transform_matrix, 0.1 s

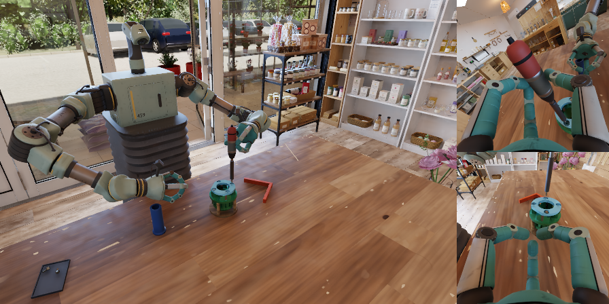R 488 -44 892, 8 95 -30, 85 -23 -47, 14, tips 0 -15 133, 13 7 133, -13 7 133. L 553 135 1038, 43 -90 -3, -90 -43 0, 21, tips 0 29 146, 6 -12 140, -6 -12 140. Base. Camera 1256 -400 1460, -72 52 -46, 59 81 -1
right matrix: 0.518 0.851 0.084 0.488 0.219 -0.226 0.949 -0.044 0.827 -0.474 -0.303 0.892; gripper: 0.014; thumb: 0.000 -0.015 0.133; index: 0.013 0.007 0.133; middle: -0.013 0.007 0.133
left matrix: 0.015 -0.902 0.431 0.553 -0.026 -0.431 -0.902 0.135 1.000 0.002 -0.030 1.038; gripper: 0.021; thumb: 0.000 0.029 0.146; index: 0.006 -0.012 0.140; middle: -0.006 -0.012 0.140
base: 0.000 0.000 0.000

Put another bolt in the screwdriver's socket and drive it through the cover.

right matrix: 0.518 0.851 0.084 0.487 0.218 -0.226 0.949 -0.043 0.827 -0.474 -0.303 0.892; middle: -0.013 0.007 0.132
left matrix: 0.015 -0.902 0.431 0.552 -0.025 -0.431 -0.902 0.136 1.000 0.003 -0.029 1.032; gripper: 0.006; thumb: -0.001 0.001 0.133; index: -0.004 0.003 0.131; middle: 0.005 0.003 0.130
